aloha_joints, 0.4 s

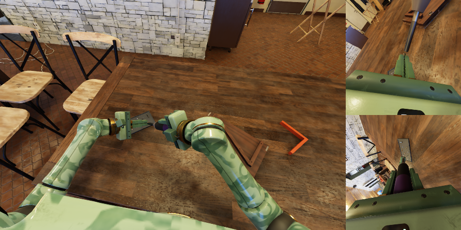R joints 21 4 -46 119 44 -91 -53, 399 88 964, 44 63 -64, -51 -42 -75, 33. L joints 2 23 -2 100 92 -63 87, 468 198 860, 55 -70 -45, -73 -16 -66, 2. Torso joints 367. Base. Camera 130 12 1395, 60 10 -79, 16 -99 0
[0.027, 0.407, -0.039, 1.748, 1.612, -1.097, 1.527, 0.01, 0.366, 0.069, -0.810, 2.082, 0.760, -1.585, -0.917, 0.30, 0.367, 0.000, 0.000, 0.000]

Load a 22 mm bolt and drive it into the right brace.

[0.014, 0.419, -0.042, 1.787, 1.602, -1.101, 1.563, 0.00, 0.366, 0.070, -0.810, 2.085, 0.760, -1.584, -0.917, 0.21, 0.367, 0.000, 0.000, 0.000]
